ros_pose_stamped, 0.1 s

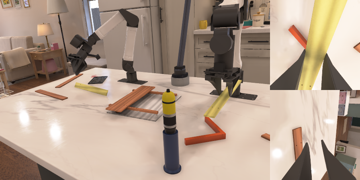R 365 -431 129, 83 6 -55, 53 18 83, 22. L 353 355 118, 12 0 -99, -2 100 0, 31. Camera 1110 585 411, -73 -60 -32, -61 79 -10
right_pose: {position: {x: 0.3651, y: -0.4306, z: 0.1292}, orientation: {x: 0.554, y: 0.684, z: 0.323, w: 0.348}}
right_gripper: {position: 0.0217}
left_pose: {position: {x: 0.3526, y: 0.3552, z: 0.1179}, orientation: {x: -0.010, y: 0.998, z: 0.000, w: 0.059}}
left_gripper: {position: 0.0311}

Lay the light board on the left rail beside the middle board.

right_pose: {position: {x: 0.3289, y: -0.4488, z: 0.1070}, orientation: {x: 0.614, y: 0.670, z: 0.277, w: 0.313}}
left_pose: {position: {x: 0.3653, y: 0.3083, z: 0.1173}, orientation: {x: -0.020, y: 0.998, z: 0.001, w: 0.055}}
left_gripper: {position: 0.0286}
